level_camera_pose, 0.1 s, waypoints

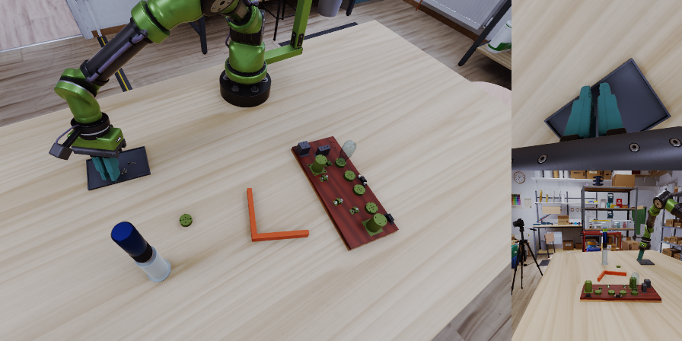R -318 557 354, -2 97 -24, -100 0 8, 11. Camera 588, 6 83 56, 100 -7 0
R421639339498597476400500508011

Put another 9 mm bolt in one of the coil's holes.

R421639339498597477400499507011
